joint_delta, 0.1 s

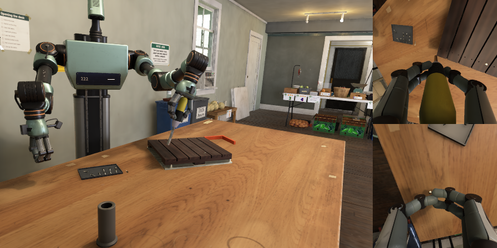R joints 45 8 65 10 -105 -27, 645 -291 830, 8 5 -99, 91 41 10, 0, tips 0 -3 129, 12 3 131, -12 3 130. L joints 67 4 47 23 -113 -78, 683 194 973, 1 -34 -94, -9 94 -34, 23, tips 0 25 145, 12 -13 146, -12 -17 146. Torso joints 641. Base. Camera 1605 -280 1168, -85 48 -21, 48 88 5

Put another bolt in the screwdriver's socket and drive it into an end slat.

R477513545581497647500t500504498i500497498m500496498 L442494563618518547485t500477491i500514494m500517493 B500500500
